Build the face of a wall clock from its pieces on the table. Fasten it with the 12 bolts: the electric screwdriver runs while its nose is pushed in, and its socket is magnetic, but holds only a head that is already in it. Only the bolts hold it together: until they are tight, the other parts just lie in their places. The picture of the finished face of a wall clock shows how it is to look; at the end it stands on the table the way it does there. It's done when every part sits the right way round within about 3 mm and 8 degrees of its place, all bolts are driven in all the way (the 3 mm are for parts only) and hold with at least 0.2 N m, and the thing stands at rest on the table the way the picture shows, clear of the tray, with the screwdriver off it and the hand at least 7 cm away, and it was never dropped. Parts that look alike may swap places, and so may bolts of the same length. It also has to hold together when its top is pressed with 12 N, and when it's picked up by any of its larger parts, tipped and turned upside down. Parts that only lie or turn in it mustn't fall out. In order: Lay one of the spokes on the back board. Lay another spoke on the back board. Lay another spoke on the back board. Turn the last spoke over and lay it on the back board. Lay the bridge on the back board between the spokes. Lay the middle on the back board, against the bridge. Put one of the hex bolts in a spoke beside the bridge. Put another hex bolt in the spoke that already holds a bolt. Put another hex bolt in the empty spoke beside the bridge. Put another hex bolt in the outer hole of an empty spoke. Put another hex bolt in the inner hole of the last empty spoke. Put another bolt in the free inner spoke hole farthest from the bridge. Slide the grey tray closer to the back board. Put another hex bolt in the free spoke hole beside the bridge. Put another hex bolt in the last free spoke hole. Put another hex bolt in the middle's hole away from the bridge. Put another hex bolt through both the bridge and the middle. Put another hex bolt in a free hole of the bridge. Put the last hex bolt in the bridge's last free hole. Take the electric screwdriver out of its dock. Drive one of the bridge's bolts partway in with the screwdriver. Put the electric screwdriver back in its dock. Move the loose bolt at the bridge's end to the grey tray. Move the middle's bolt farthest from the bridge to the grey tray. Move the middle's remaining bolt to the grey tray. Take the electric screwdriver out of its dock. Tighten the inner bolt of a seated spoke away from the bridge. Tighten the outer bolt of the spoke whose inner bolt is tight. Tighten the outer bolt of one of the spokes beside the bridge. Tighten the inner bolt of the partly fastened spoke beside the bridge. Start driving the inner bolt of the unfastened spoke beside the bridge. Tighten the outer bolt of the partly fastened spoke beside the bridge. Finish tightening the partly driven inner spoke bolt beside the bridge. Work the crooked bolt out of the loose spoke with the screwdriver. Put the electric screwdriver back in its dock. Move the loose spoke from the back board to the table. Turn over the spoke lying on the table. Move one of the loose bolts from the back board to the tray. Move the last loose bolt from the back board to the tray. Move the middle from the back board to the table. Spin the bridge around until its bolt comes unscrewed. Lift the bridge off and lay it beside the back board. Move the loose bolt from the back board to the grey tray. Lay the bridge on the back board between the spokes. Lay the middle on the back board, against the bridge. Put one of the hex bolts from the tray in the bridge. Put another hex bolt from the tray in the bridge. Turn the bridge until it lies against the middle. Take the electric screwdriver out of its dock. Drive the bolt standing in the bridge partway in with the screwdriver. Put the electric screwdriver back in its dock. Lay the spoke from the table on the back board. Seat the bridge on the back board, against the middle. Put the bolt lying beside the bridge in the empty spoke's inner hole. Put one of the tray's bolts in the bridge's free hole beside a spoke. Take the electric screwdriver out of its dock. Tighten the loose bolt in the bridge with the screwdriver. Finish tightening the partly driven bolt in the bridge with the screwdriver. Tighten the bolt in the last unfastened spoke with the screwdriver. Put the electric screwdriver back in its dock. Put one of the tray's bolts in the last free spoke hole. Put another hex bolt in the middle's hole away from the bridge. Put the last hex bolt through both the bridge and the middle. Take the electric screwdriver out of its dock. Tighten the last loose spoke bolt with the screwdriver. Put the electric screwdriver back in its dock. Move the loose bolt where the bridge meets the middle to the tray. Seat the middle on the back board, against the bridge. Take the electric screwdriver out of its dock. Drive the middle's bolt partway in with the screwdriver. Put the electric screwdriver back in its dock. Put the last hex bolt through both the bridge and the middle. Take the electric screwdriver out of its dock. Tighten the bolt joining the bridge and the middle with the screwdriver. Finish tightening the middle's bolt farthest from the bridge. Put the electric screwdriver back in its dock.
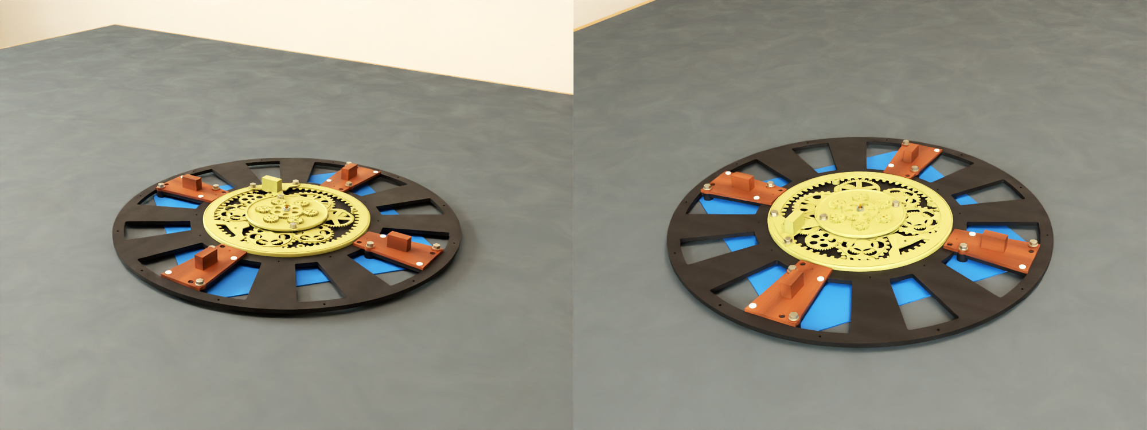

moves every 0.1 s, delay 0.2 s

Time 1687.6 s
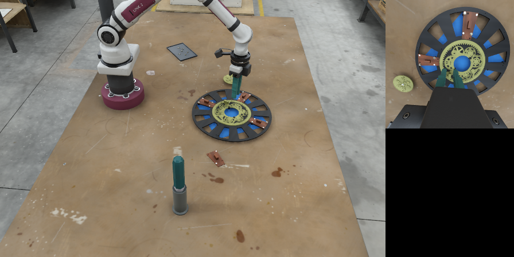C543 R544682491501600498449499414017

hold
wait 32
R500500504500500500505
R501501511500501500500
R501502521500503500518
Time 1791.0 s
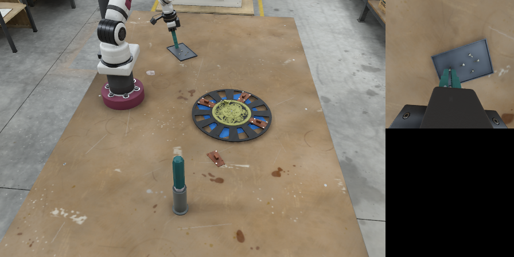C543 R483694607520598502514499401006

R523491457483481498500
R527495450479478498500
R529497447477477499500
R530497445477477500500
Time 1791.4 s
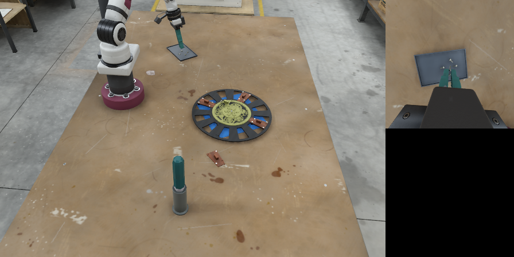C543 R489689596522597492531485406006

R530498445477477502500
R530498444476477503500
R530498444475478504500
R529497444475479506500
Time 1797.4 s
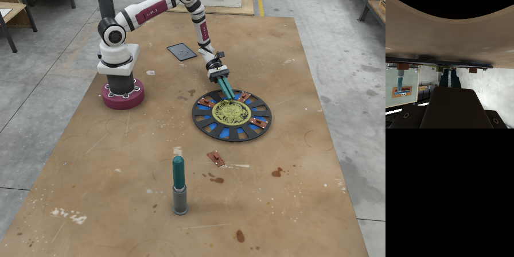C543 R542692500540538417591497542006

hold
hold
hold
hold
hold
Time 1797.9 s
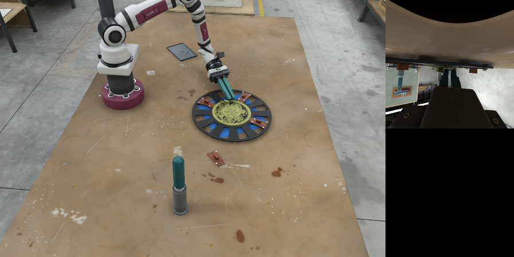C543 R542693500540538417591497542006

hold
hold
R500501500
hold
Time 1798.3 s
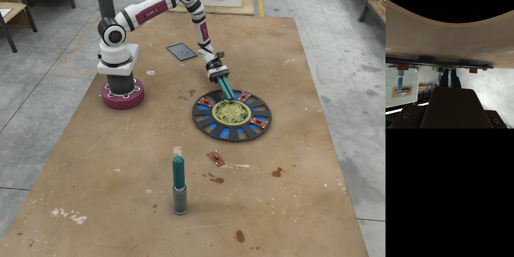C543 R542693500540538417591497542006

hold
hold
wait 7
R500501500500500500509
hold
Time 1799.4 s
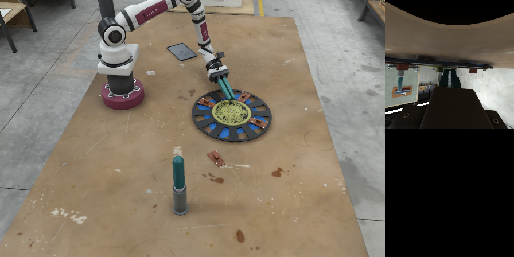C543 R542693500540538417591497542006

hold
R500500500
R500500500501500500515
R500500500500500500504
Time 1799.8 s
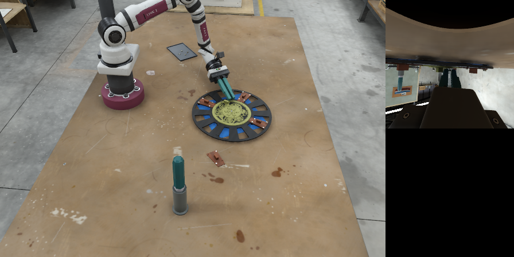C543 R542693500540538416591497542007

R499500500500500500497
hold
R500500500500500500497
R500500499500501500497
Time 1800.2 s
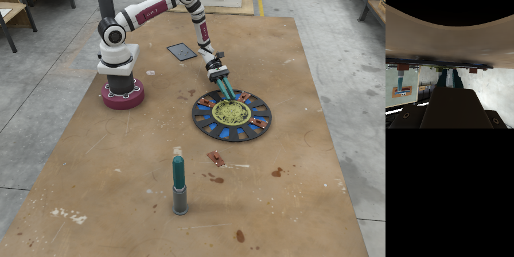C543 R542693500540538417590497543016

R500500500500500500497
hold
hold
hold
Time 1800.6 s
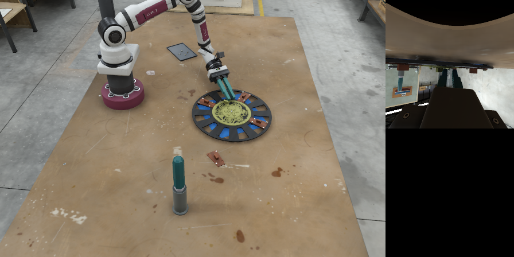C543 R542693500540538417591497542010

hold
hold
hold
R500498500
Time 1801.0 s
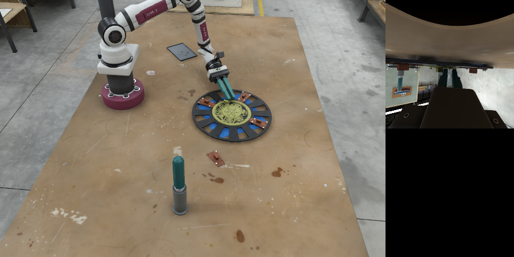C543 R542693500540538417591497542010

R500496500
R500493500
R500491500
R500491500
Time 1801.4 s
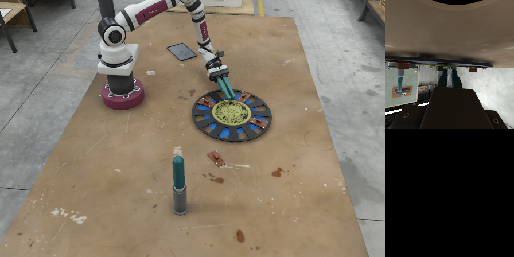C543 R542692500540538417591497542010

R500491500
R500494500
R500497500500500500516
hold
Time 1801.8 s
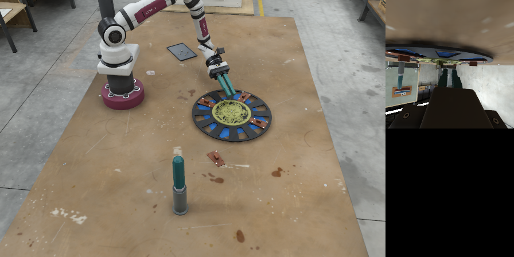C543 R542688500540538417591497542010

hold
hold
hold
hold
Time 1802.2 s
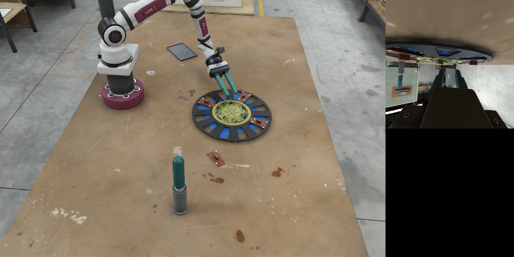C543 R542687500540538417591497542026

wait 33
R500498499502501499500
R501496499505502498500
R502496498512505494500
R503498496520509490500
R504499495526514487500
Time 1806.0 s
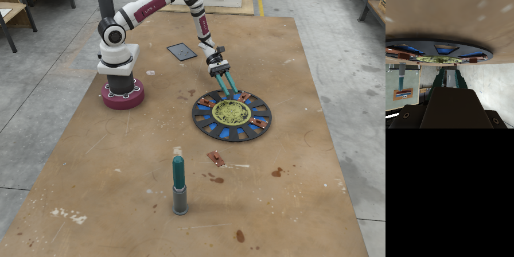C543 R543686500539542418591493540026

R505500496529517487500
R504500496530519487500
R504500496529520488500
R504500496529522490500
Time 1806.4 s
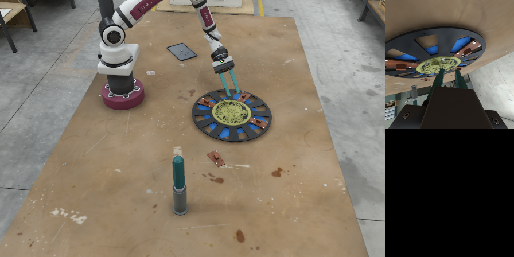C543 R544686498533564431593466512026

R505500496528524492500
R505500496527525494500
R505499497526526496500
R504499497525527498500
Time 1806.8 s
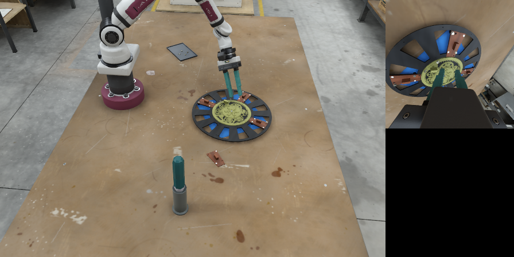C543 R546685496523585453584458466026

R504499497524529499500
R504498498523529502500
R503498498522528504500
R503498499518523504500
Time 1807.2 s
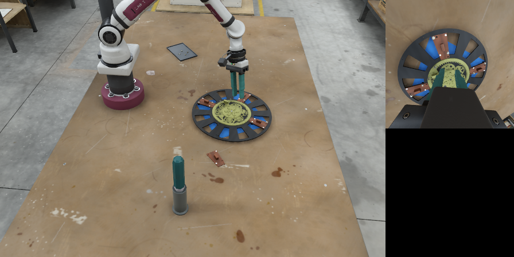C543 R548685494511597478560476424026

R502499499512517503500
R501499499507509502500
hold
hold
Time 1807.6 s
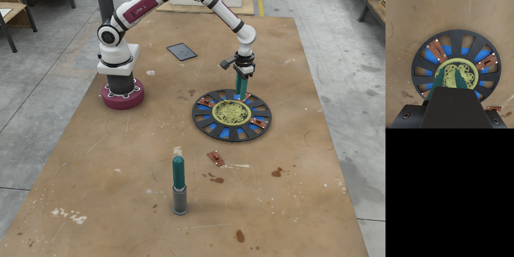C543 R549684493502600499535498406026

hold
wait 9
R500500500500501500500
hold
hold
